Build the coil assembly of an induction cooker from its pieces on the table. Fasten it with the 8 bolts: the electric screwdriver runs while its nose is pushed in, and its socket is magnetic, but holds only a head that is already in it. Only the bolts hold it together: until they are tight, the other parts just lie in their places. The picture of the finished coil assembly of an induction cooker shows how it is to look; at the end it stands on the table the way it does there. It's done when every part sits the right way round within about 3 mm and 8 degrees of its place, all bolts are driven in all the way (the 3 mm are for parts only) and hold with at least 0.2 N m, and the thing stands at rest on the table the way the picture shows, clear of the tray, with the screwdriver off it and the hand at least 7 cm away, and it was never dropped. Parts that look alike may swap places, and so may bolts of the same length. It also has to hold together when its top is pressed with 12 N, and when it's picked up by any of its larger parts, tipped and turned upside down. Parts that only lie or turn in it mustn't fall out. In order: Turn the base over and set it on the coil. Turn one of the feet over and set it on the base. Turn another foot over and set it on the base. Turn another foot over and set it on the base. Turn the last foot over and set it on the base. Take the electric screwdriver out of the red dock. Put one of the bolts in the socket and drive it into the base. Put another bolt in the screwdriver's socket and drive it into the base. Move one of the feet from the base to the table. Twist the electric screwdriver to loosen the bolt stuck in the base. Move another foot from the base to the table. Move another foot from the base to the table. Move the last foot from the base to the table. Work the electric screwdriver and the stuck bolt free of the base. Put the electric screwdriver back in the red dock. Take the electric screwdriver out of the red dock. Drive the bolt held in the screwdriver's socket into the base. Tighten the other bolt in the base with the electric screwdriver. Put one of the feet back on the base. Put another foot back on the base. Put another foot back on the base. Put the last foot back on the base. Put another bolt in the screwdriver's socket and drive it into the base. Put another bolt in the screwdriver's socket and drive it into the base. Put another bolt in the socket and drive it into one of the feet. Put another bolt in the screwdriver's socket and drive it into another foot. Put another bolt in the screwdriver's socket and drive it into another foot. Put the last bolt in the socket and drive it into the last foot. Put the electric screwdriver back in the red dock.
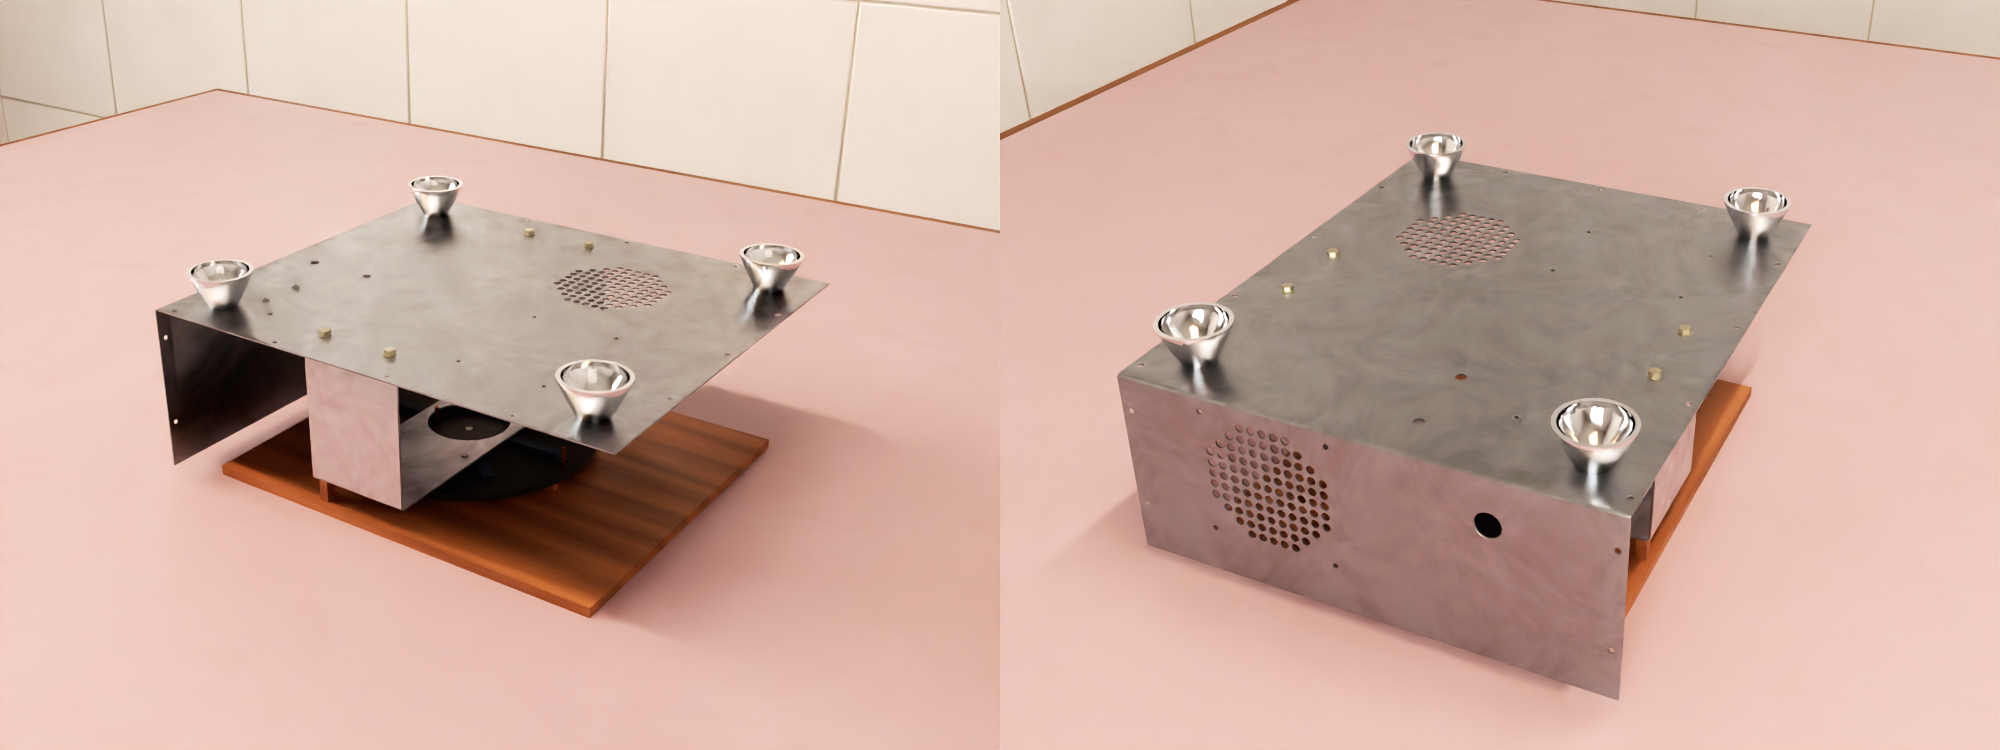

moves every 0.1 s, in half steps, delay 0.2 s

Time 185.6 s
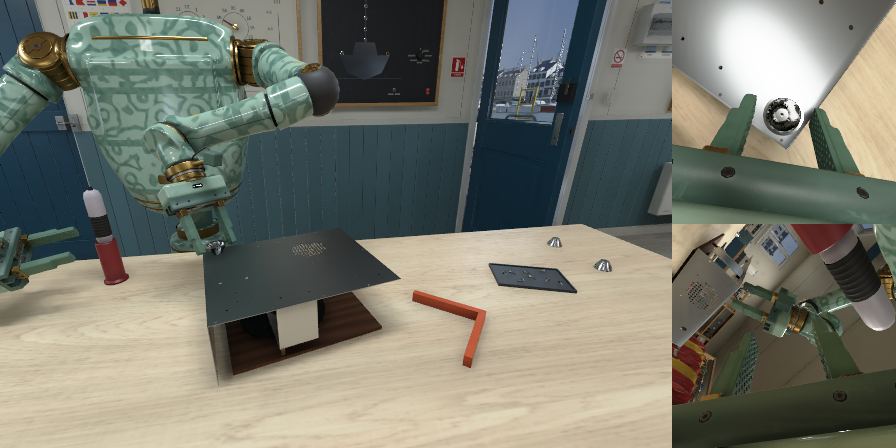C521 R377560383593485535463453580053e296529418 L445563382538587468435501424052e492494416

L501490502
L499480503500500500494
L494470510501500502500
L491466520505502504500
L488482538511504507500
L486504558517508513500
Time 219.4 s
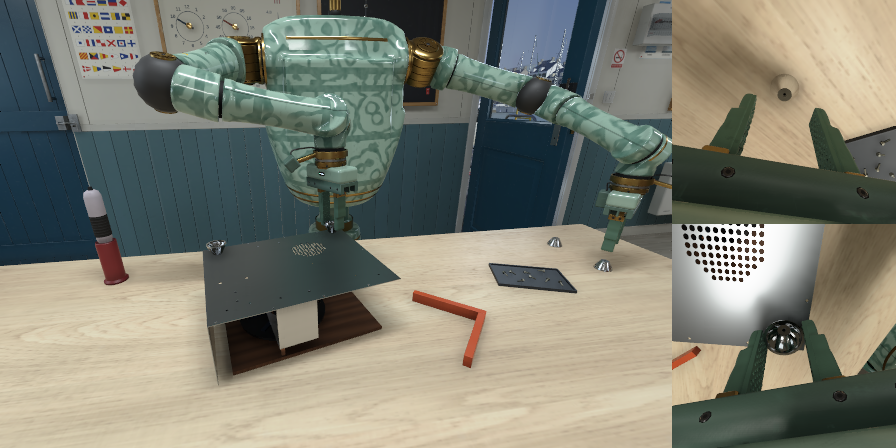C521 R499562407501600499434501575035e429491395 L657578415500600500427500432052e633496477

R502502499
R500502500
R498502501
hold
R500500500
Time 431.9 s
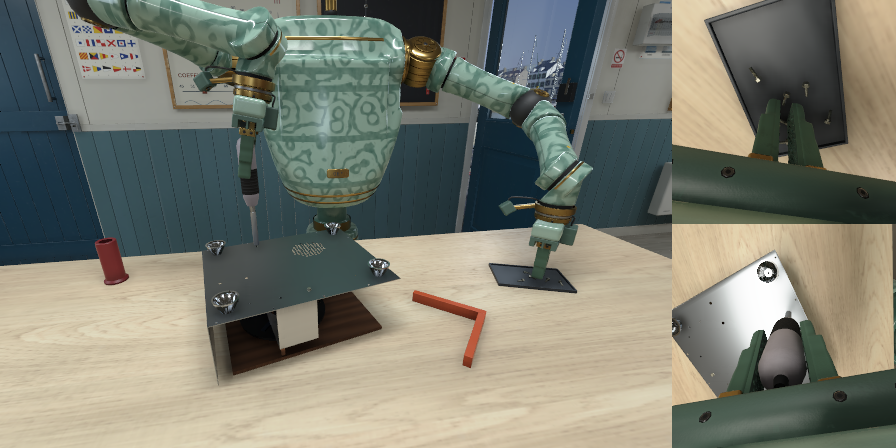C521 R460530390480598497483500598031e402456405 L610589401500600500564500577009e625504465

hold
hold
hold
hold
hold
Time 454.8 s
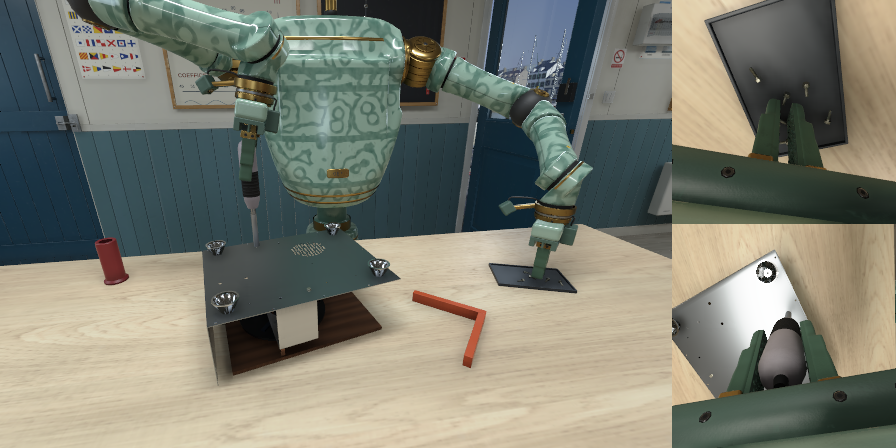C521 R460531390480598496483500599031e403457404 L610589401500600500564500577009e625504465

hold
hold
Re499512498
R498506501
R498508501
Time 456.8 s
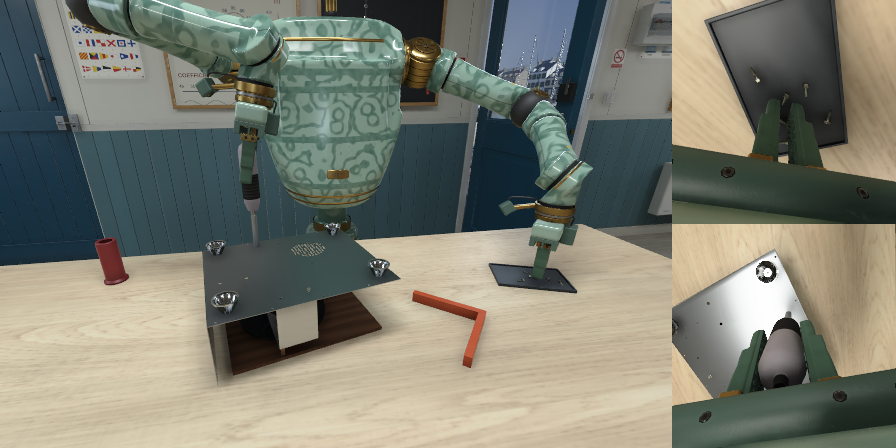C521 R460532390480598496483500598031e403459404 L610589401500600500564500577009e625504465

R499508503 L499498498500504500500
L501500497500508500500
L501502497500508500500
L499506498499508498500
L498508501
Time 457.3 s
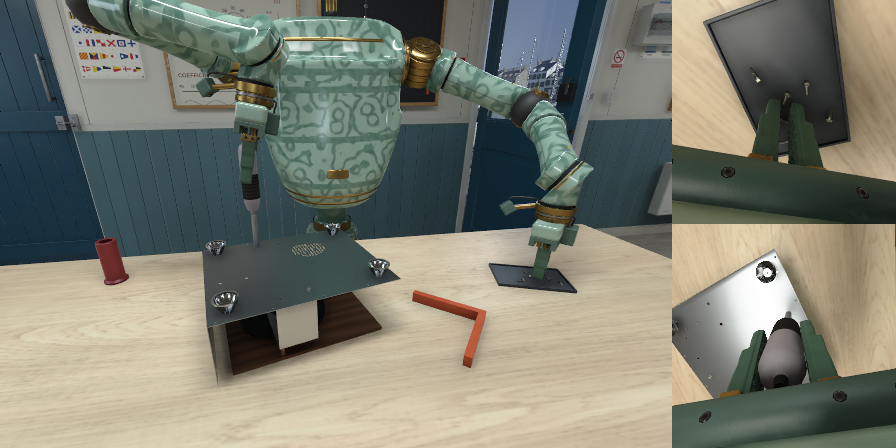C521 R460532390480598496483500599031e403459404 L610589400500600500567500574009e625505465

L498510501
L500508500
L500506500
hold
L498502501500500500497
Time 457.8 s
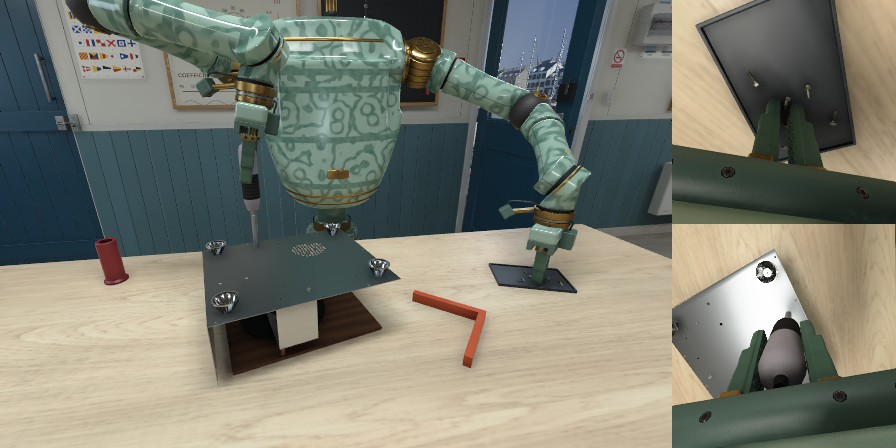C521 R460532390480598496483500599031e403459404 L610591400500600500569500572009e624506464

hold
L500502500500500500497
hold
hold
hold
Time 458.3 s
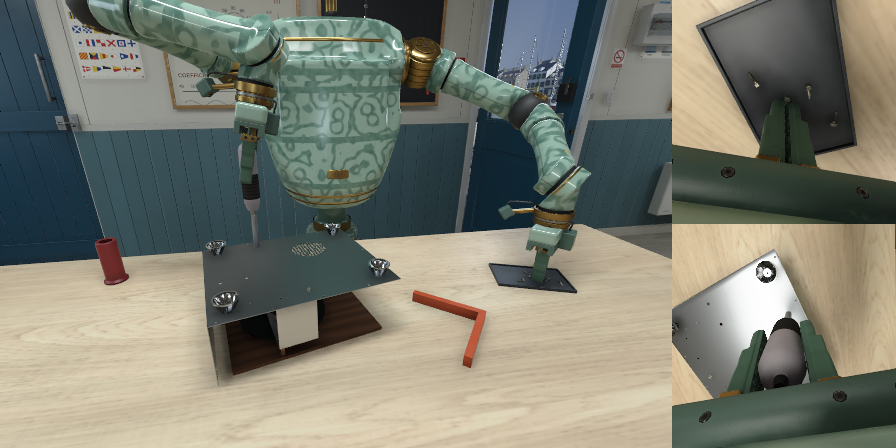C521 R460532390480598496483500599031e403459404 L610591400500600500569500572002e624506464

L501502502500500500506
hold
hold
hold
hold
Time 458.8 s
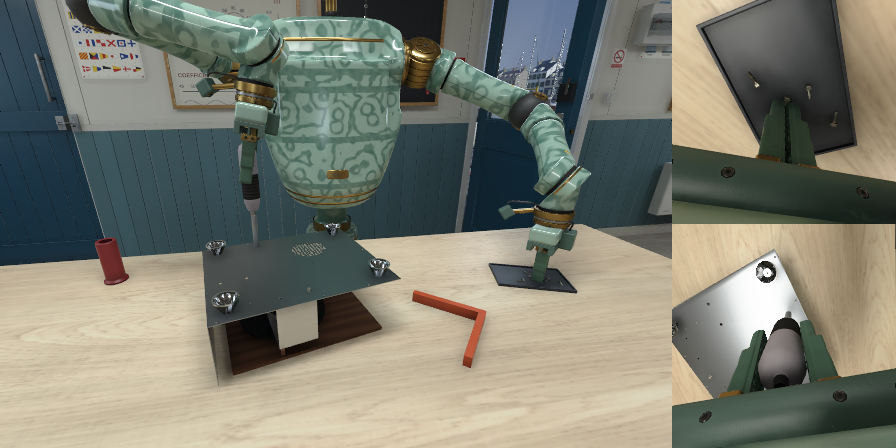C521 R460532390480598496483500599031e403459404 L610591400500600499569500572002e624506464

hold
hold
hold
Le492516507
hold
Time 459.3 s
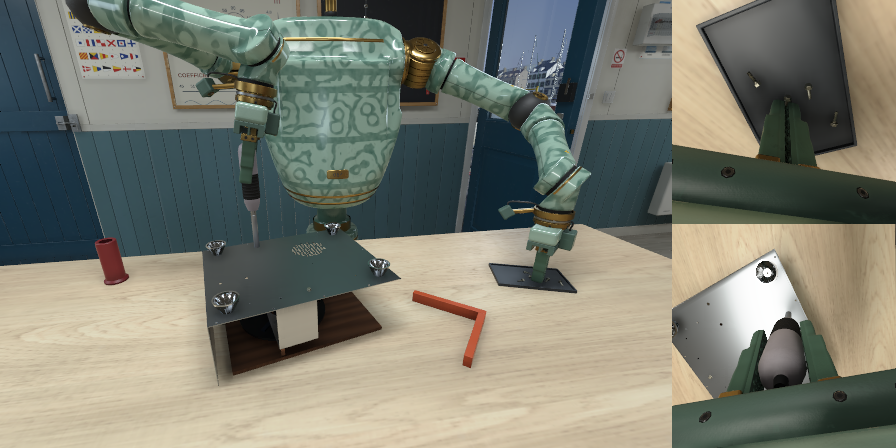C521 R460532390480598496483500599031e403459404 L610591400500600499569500572002e624506464

hold
hold
hold
hold
hold
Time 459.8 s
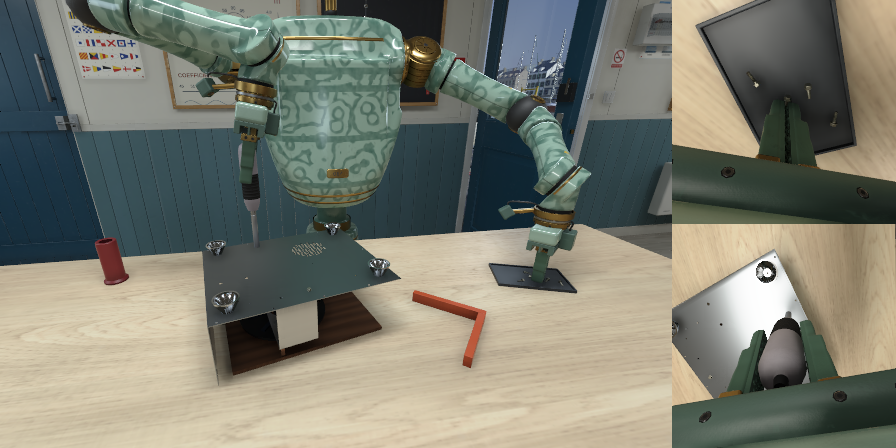C521 R460532390480598496483500598031e403458404 L610591400500600500569500572002e624508465

hold
hold
hold
hold
hold
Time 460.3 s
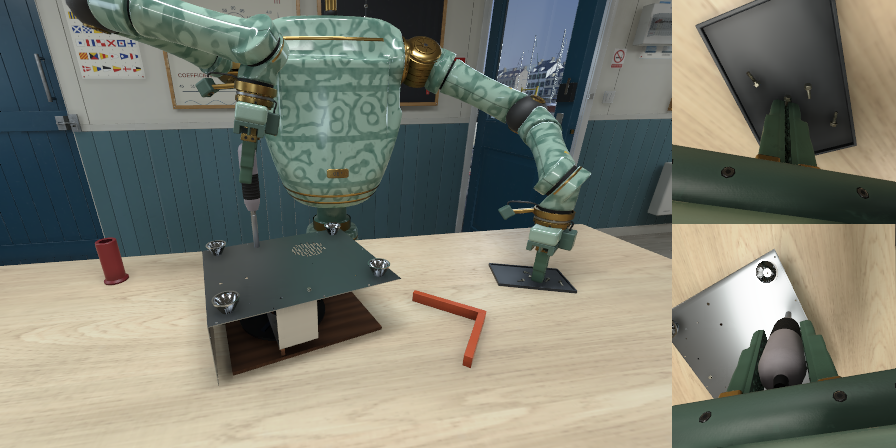C521 R460532390480598496483500599031e403458404 L610591400500600500569500572002e624508465

hold
hold
hold
hold
L500498500500500500490
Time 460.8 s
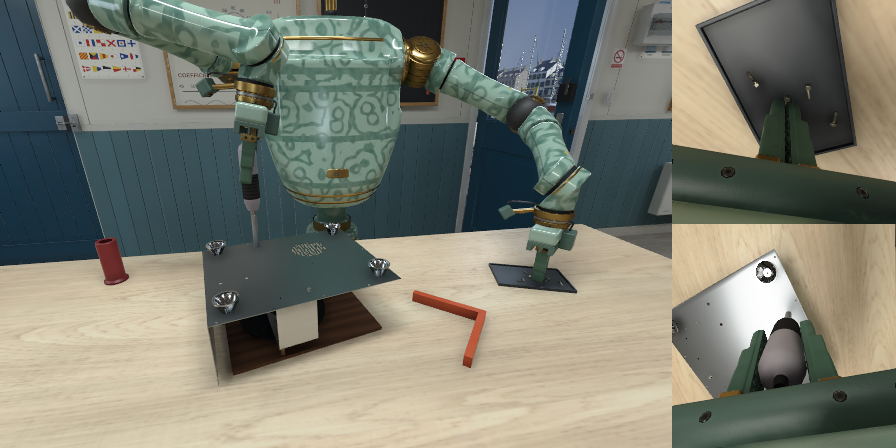C521 R460532390480598496483500599031e403458404 L610591400500600500569500572002e624508465

R498500501 L500492500
R498488501 L500480500
R498474501 L501464502
R499464503 L501456502
R501458502 L500462500
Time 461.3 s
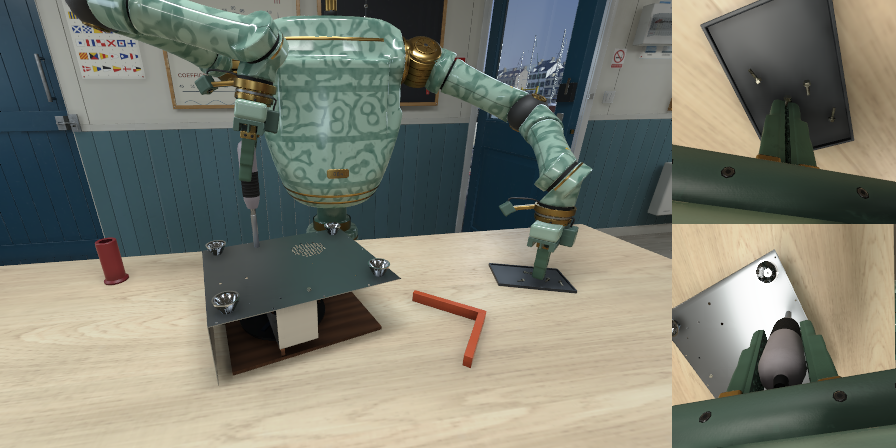C521 R460529390479598499483497598031e403457405 L610586400500600499569500572002e625506466

R505466497 L500476500
R505478497 L500488500
hold
hold
L499500503
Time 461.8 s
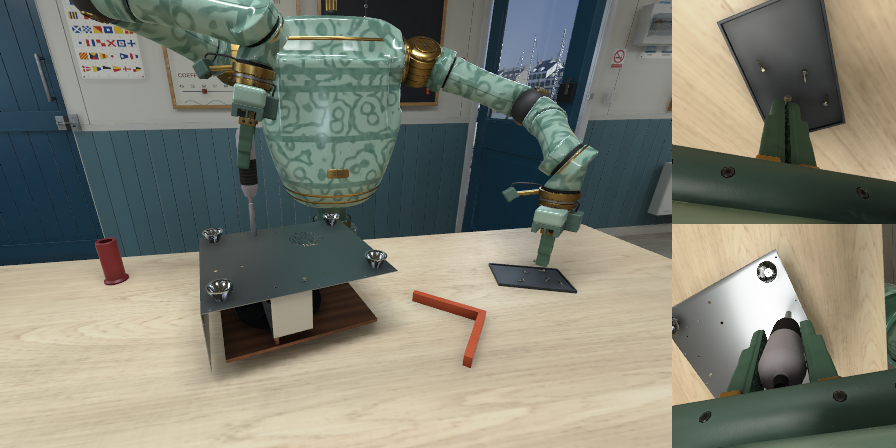C521 R460525390478597499483497598031e403454405 L610581400500600500569500572002e626503467

hold
hold
hold
hold
hold
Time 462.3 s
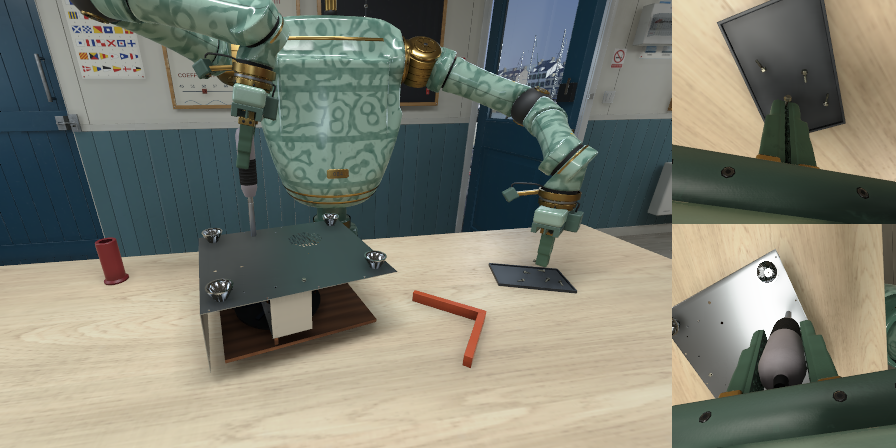C521 R460525390478598499483497598031e403454405 L610581400500600500569500572002e626503467

hold
hold
hold
hold
hold
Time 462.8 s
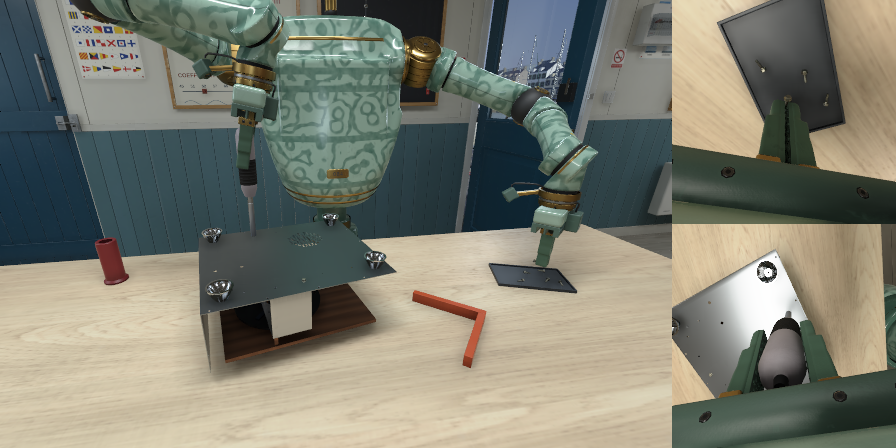C521 R460525390478598499483497598031e403454405 L610582400500600500569500572002e626503467

hold
hold
hold
hold
hold
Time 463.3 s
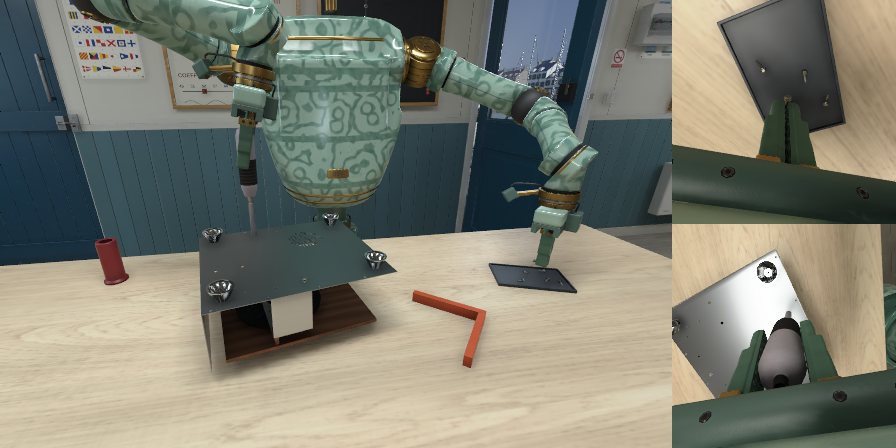C521 R460525390478598499483497598031e403454405 L610582400500600500569500572002e626503467

hold
hold
hold
hold
hold
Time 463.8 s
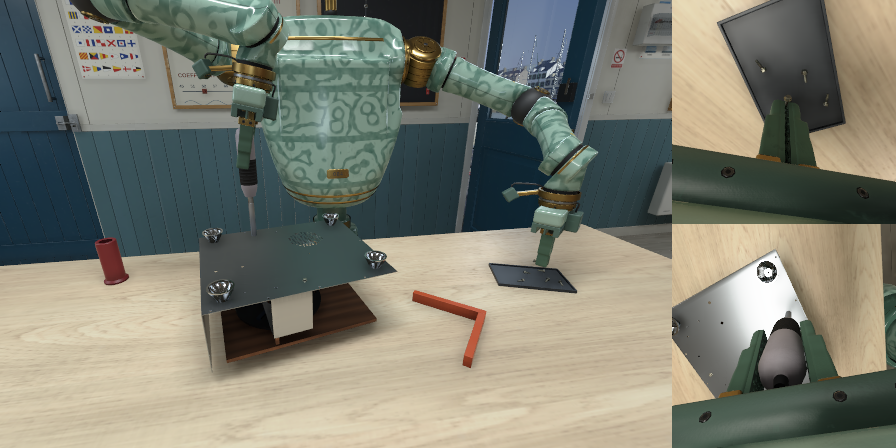C521 R460525390478598499483497598031e403454405 L610582400500600500569500572002e626503467

hold
hold
hold
hold
hold
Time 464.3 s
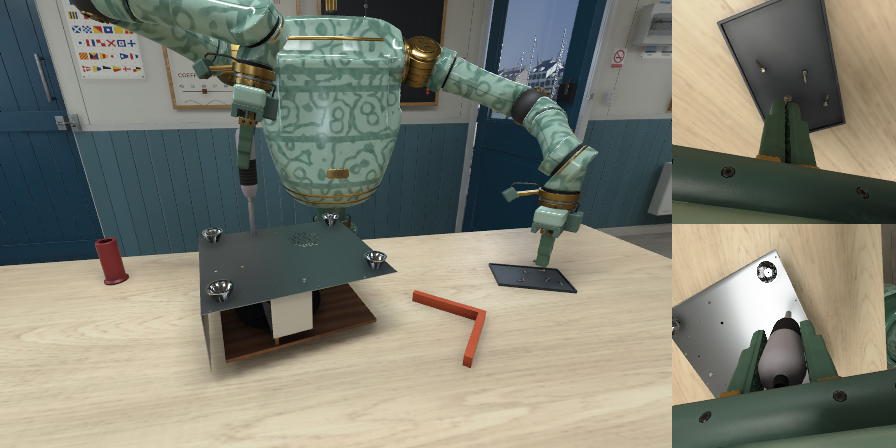C521 R460525390478598499483497598031e403454405 L610582400500600500569500572002e626503467

hold
hold
hold
hold
hold
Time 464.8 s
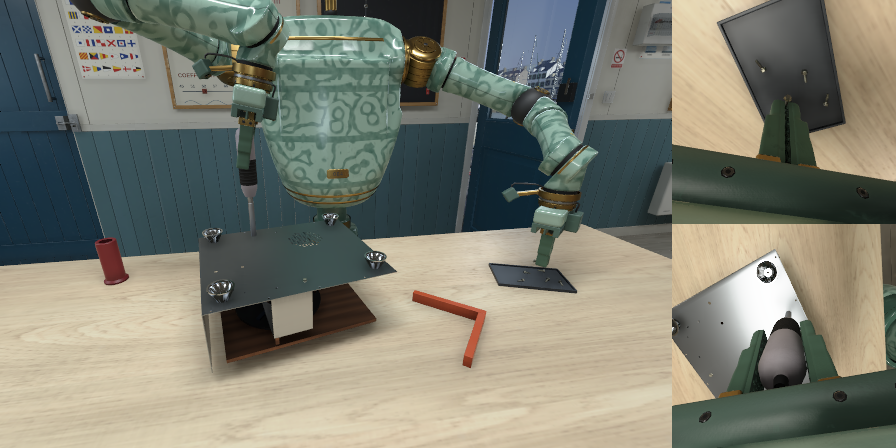C521 R460525390478597499483497598031e403454405 L610582400500600500569500572002e626503467

hold
hold
hold
hold
hold
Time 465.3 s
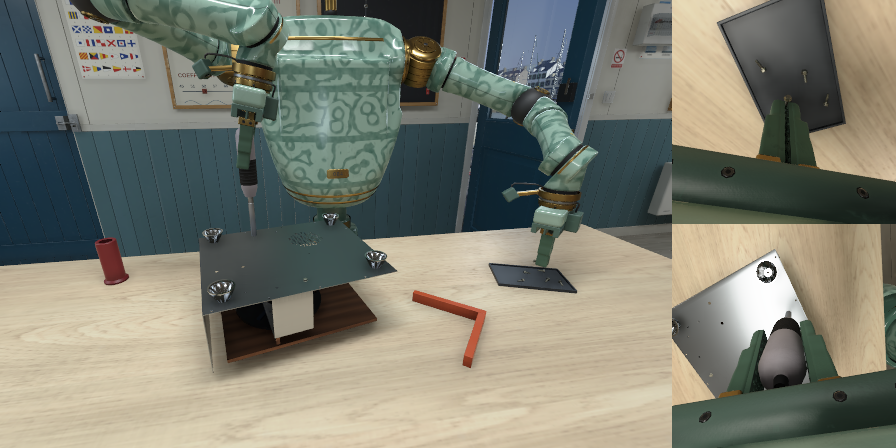C521 R460525390478597499483497598031e403454405 L610582400500600500569500572002e626503467

hold
hold
hold
hold
hold
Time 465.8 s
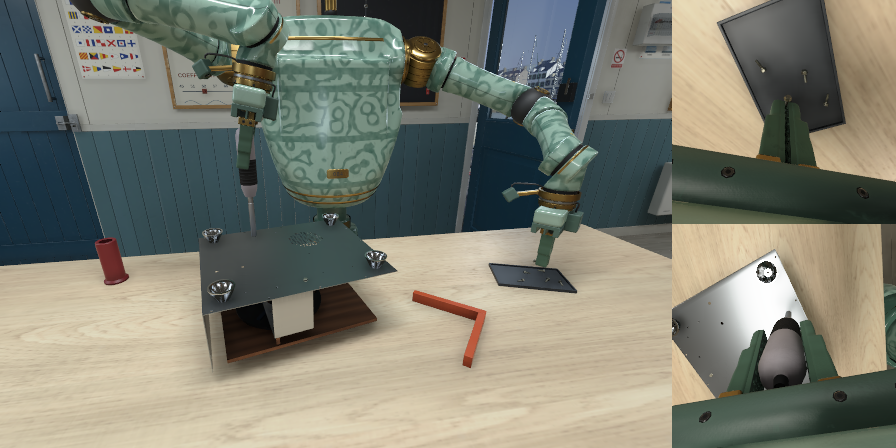C521 R460525390478597499483497598031e403454405 L610582400500600500569500572002e626503467

hold
hold
hold
hold
hold
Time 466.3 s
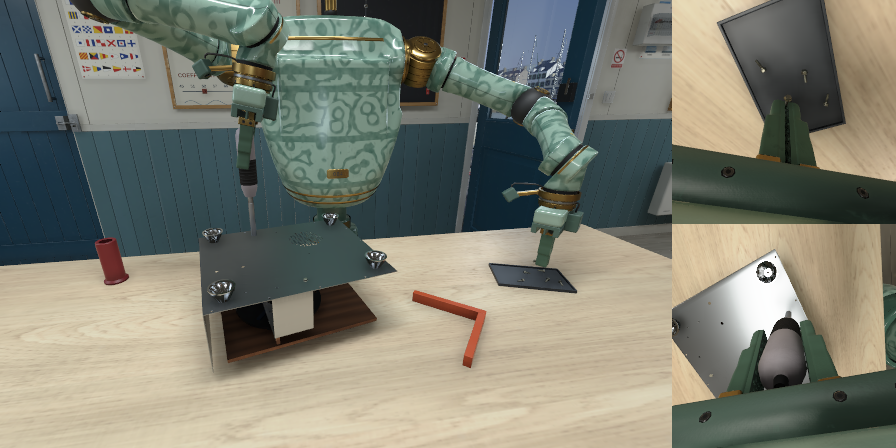C521 R460526390478597499483497598031e403454405 L610582400500600500569500572002e626503467

hold
hold
hold
hold
hold
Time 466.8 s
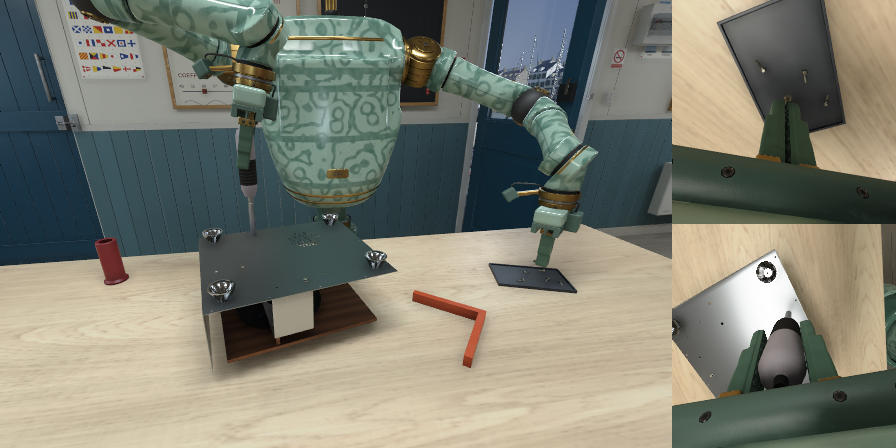C521 R460525390478597499483497598031e403454405 L610582400500600500569500572002e626503467

hold
hold
hold
hold
hold
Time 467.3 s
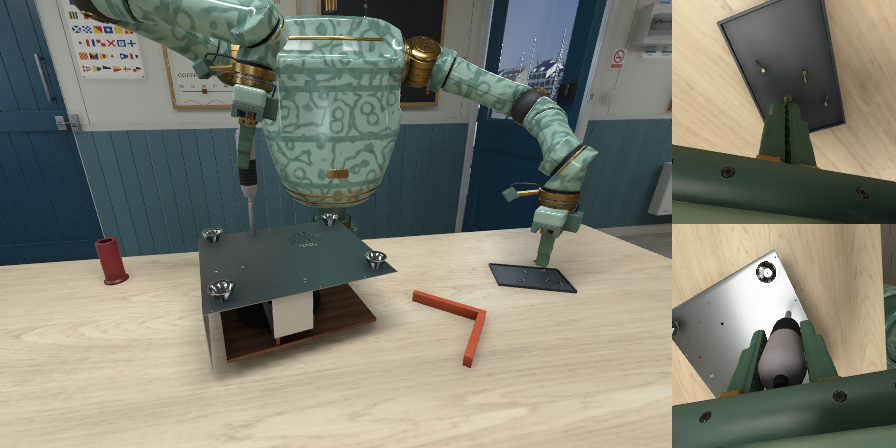C521 R460525390478597499483497598031e403454405 L610582400500600500569500572002e626503467

hold
hold
hold
hold
hold
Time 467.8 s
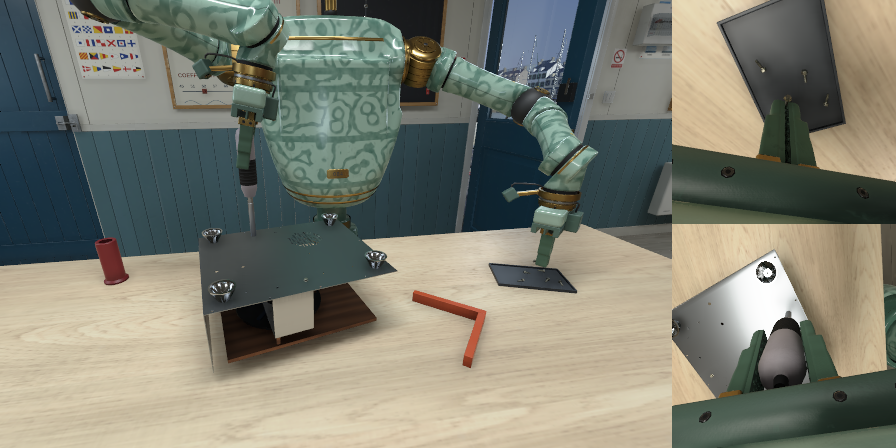C521 R460525390478597499483497598031e403454405 L610582400500600500569500572002e626503467

hold
hold
hold
hold
hold
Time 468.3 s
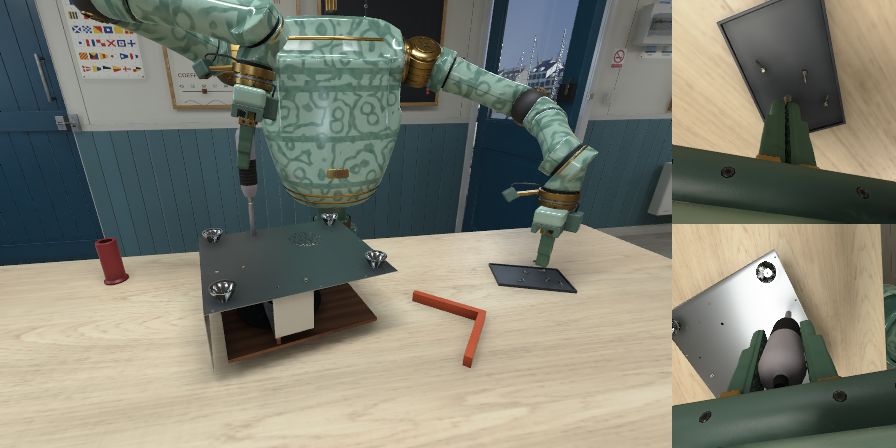C521 R460525390478598499483497598031e403454405 L610582400500600500569500572002e626503467

hold
hold
hold
hold
hold
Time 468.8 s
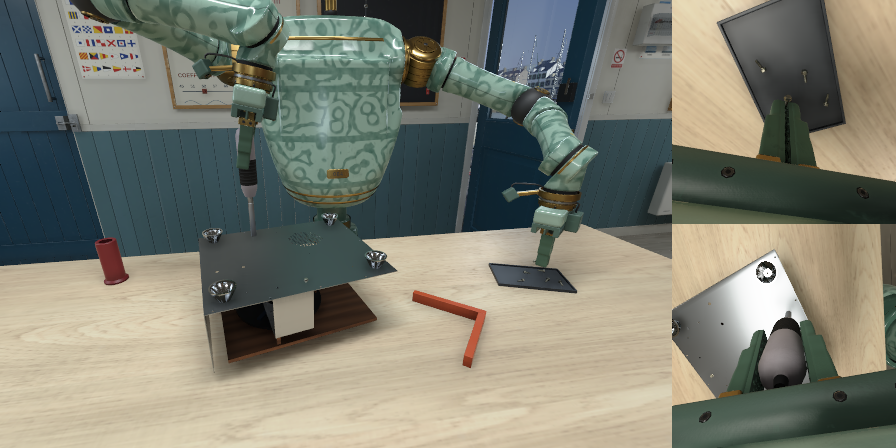C521 R460526390478598499483497598031e403454405 L610582400500600500569500572002e626503467

hold
hold
hold
hold
hold
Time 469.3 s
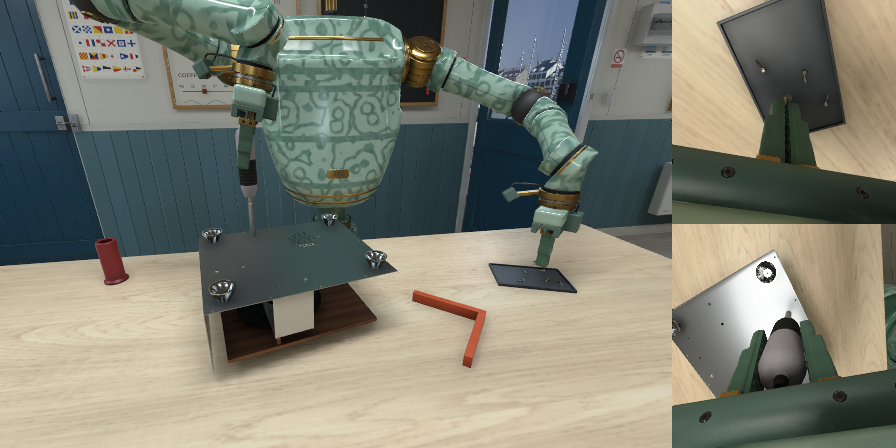C521 R460525390478598499483497598031e403454405 L610582400500600500569500572002e626503467

hold
hold
hold
hold
hold
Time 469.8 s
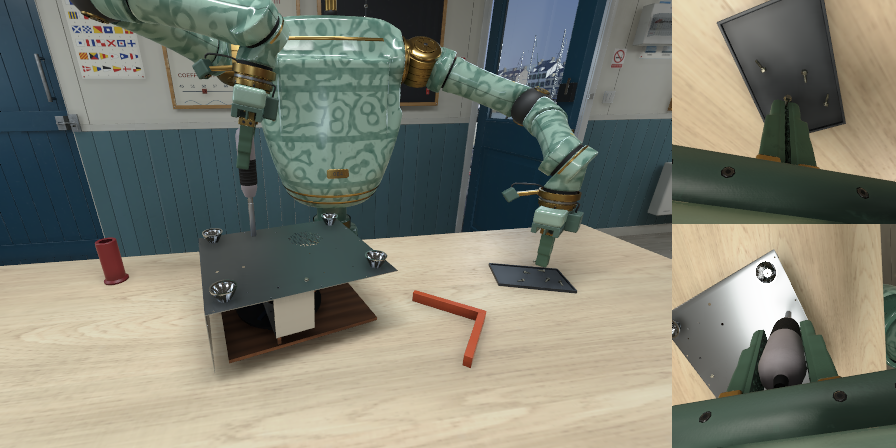C521 R460525390478598499483497598031e403454405 L610582400500600500569500572002e626503467

hold
hold
hold
hold
hold
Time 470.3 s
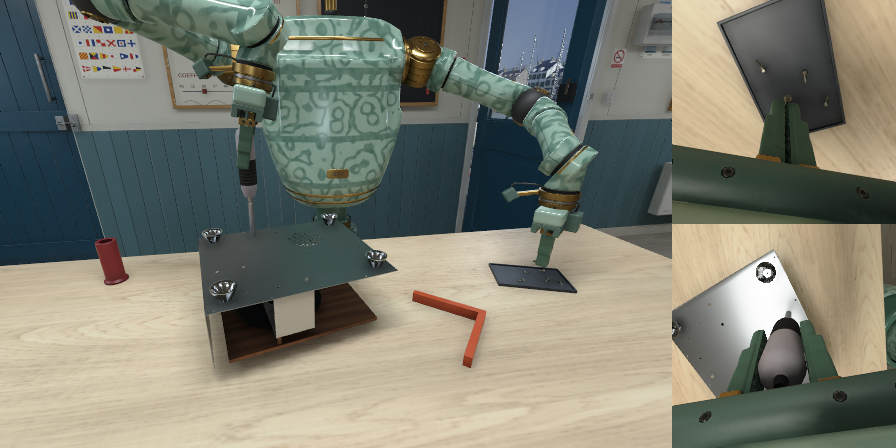C521 R460525390478597499483497598031e403454405 L610582400500600500569500572002e626503467

hold
hold
hold
hold
hold
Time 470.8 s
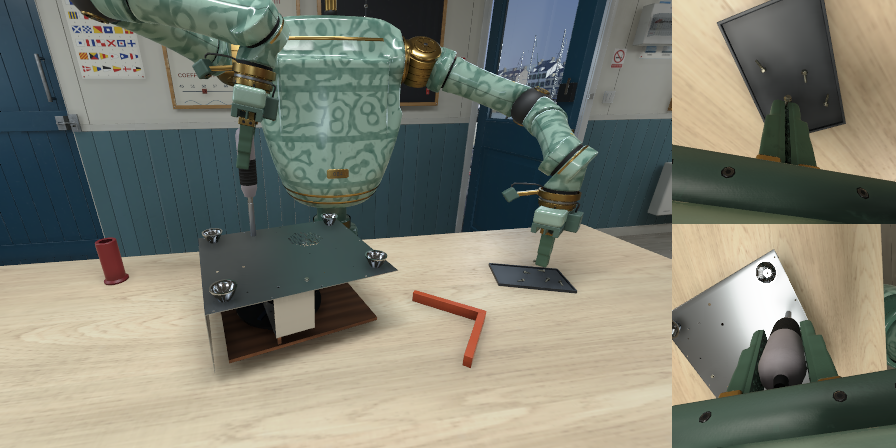C521 R460526390478597499483497598031e403454405 L610582400500600500569500572002e626503467

hold
hold
hold
hold
hold
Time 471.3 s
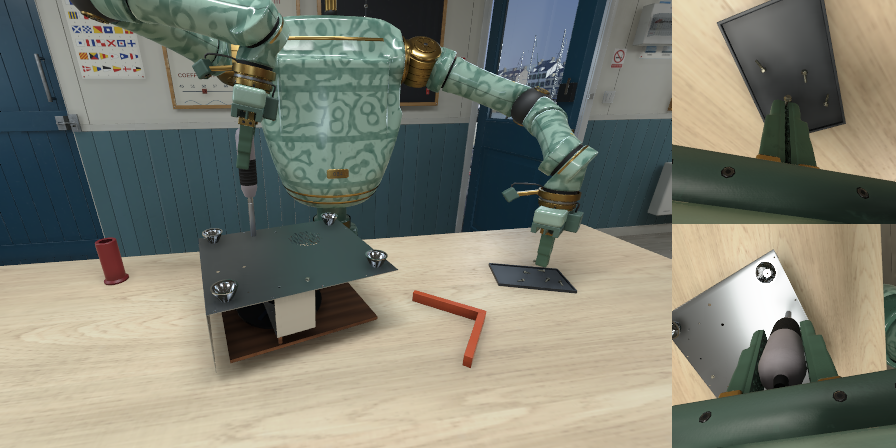C521 R460526390478597499483497598031e403454405 L610582400500600500569500572002e626503467

hold
hold
hold
hold
hold
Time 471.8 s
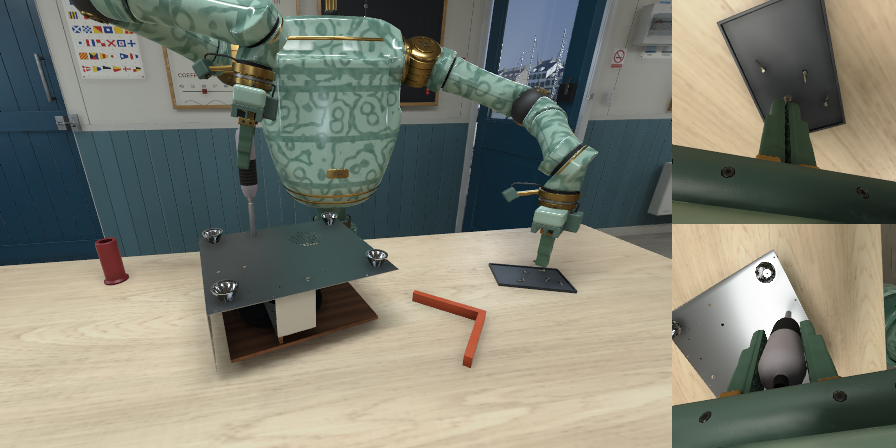C521 R460526390477597499483497598031e403454405 L610582400500600500569500572002e626503467

hold
hold
hold
hold
hold
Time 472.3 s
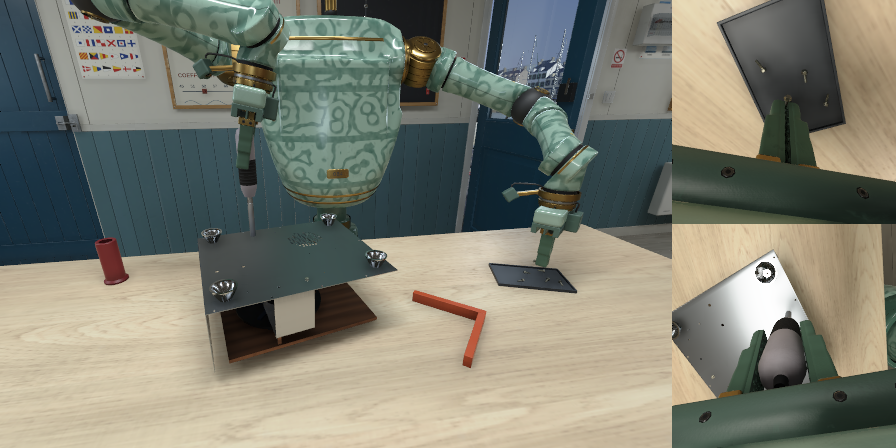C521 R460525390477597499483497598031e403454405 L610582400500600500569500572002e626503467

hold
hold
hold
hold
hold
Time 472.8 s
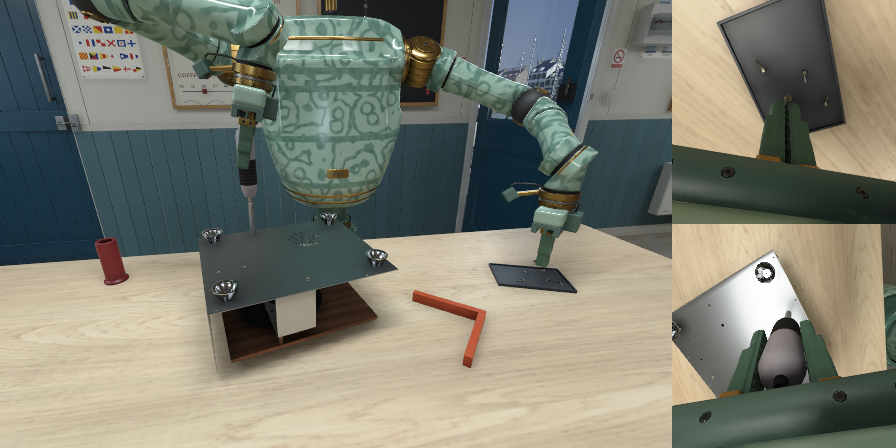C521 R460525390478597499483497598031e403454405 L610582400500600500569500572002e626503467

hold
hold
hold
hold
hold
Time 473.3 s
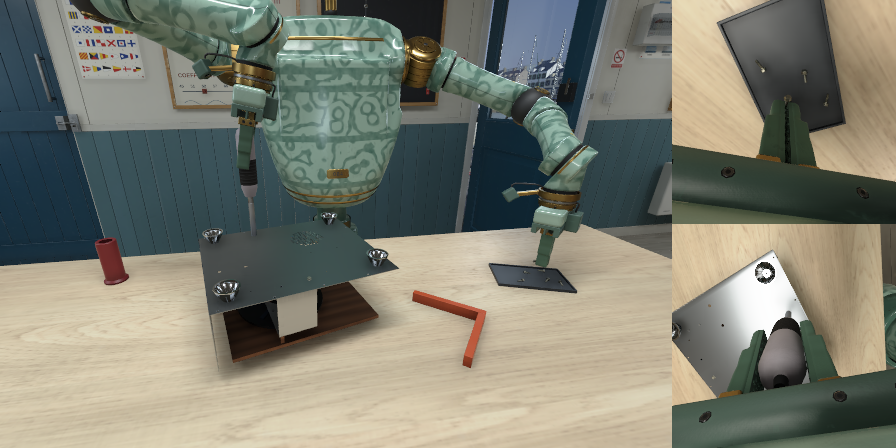C521 R460526390478597499483497598031e403454405 L610582400500600500569500572002e626503467

hold
hold
hold
hold
hold
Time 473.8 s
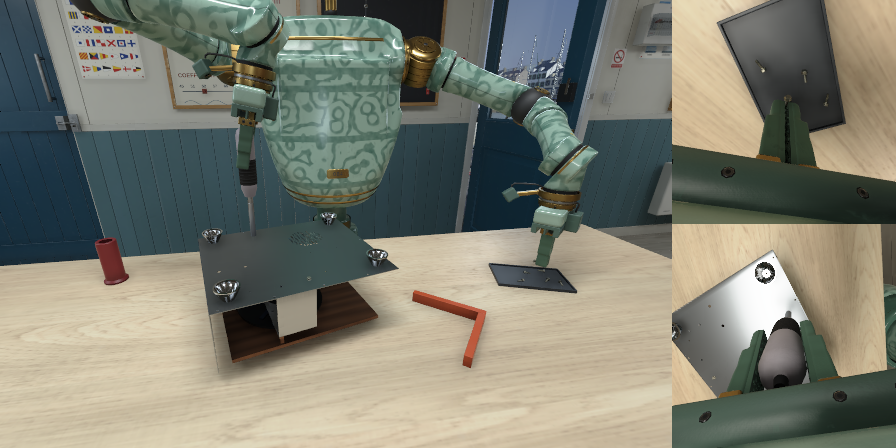C521 R460526390478597499483497598031e403454405 L610582400500600500569500572002e626503467

hold
hold
hold
hold
hold
